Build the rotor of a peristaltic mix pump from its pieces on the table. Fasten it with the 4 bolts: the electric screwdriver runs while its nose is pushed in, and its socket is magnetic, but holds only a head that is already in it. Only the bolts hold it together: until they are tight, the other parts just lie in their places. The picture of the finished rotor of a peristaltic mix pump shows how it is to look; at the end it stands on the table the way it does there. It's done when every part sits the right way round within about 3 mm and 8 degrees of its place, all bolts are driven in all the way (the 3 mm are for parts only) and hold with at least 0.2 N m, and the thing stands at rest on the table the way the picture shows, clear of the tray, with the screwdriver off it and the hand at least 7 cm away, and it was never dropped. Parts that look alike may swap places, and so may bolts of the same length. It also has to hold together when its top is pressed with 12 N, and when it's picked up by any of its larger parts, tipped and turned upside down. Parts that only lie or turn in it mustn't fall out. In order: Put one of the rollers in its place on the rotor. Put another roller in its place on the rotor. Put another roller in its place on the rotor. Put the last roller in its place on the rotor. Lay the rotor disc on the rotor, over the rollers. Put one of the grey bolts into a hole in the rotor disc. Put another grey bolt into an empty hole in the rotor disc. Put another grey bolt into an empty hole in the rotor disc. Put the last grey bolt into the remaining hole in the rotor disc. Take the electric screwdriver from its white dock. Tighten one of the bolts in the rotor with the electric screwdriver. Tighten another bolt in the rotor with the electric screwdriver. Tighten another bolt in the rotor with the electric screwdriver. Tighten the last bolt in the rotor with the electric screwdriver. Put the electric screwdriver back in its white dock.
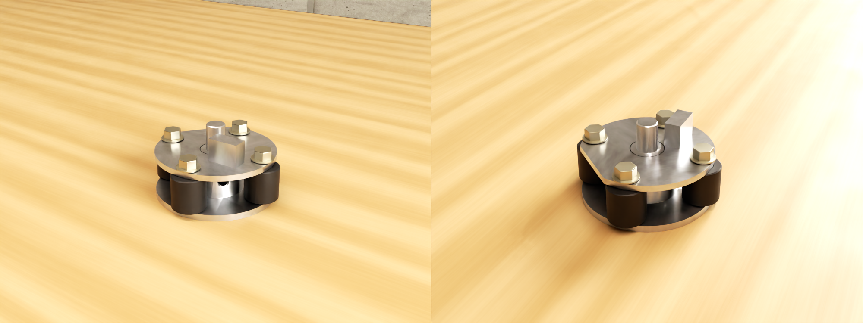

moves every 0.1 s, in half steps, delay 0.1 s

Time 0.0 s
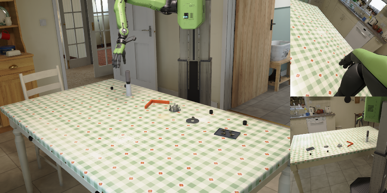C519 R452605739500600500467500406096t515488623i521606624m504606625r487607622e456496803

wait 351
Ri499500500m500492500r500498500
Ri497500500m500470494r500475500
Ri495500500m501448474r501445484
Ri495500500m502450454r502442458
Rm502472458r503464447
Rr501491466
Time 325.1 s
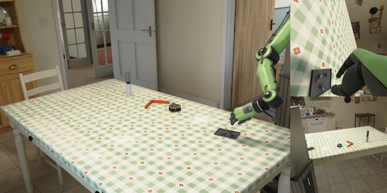C519 R603653584487573567402500480010t515529625i515564626m506543574r490540566e649579619

R490534534499500499500
R487542543497500500500
R490540537494500500500
R492532526494500500500
R496526513493500499500
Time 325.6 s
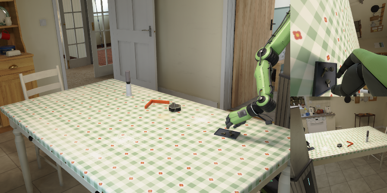C519 R600662593487575565402500481010t515529625i515564626m506543574r490540566e650580623

R499522507493500499500
R500520503493500499500
R501518501493500499500
R503512500494500500500
R500504500497500500500
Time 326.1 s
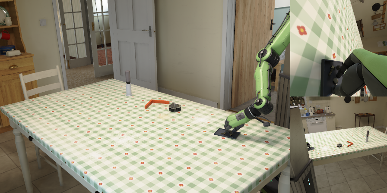C519 R600668594489579560402501481010t515529625i515564626m506543574r490540566e651582623

R500502500
Rt501501499
Ri500500499
hold
hold
Ri500501500
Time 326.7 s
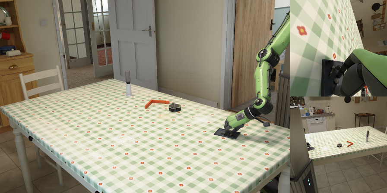C519 R600668594489579560402500481009t514529624i515564625m506543574r490540566e651582623

Rt501504499i500497499m500500498r500500499
R500498500m500500497r500500497
Rm500500497
R500498500i500499500m500500497r500500497
Rm500500497r500500497
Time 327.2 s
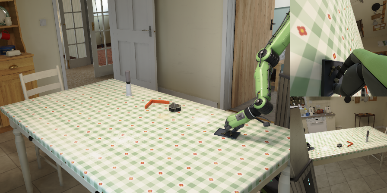C519 R600668594488579560402500481004t515533623i516561624m506543571r490540563e651582624

Rm500500497r500501498
Rt500501500
Ri500499500m500500498r500501499
hold
hold
